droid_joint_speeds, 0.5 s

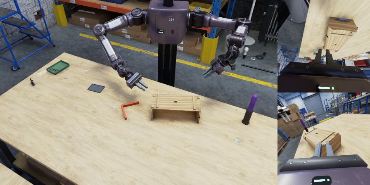R joints 69 63 -106 103 14 18 -99, 549 -97 160, 50 84 -21, 81 -54 -23, 14. L joints 93 74 -85 94 -78 37 32, 489 288 259, 6 -64 -76, 100 9 1, 14. Torso joints 703. Base. Camera 1763 128 1189, -74 -16 -65, -18 98 -4

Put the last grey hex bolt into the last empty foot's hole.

[-0.08, 0.56, 0.09, 0.44, -0.25, -0.64, 0.72, 0.87, 0.00, -0.01, 0.00, -0.01, 0.00, 0.00, 0.00, 0.87, 0.000, 0.000, 0.000, 0.000]
